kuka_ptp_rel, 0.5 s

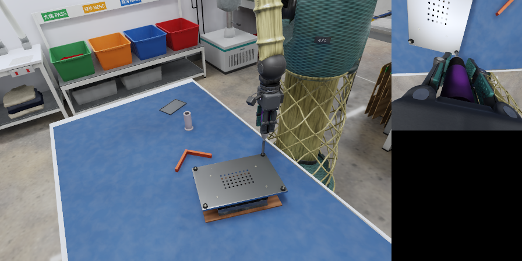R joints 140 3 11 126 -35 -17 -80, 586 -151 247, 1 -1 -100, -87 -50 -1, 35. Torso joints 761. Base. Camera 1362 -61 831, -71 -35 -61, -37 92 -9

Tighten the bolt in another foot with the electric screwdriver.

PTP_REL {A1 -0.40, A2 0.15, A3 0.04, A4 -0.23, A5 -0.01, A6 -0.06, A7 -0.06}
GRIP(25.0)
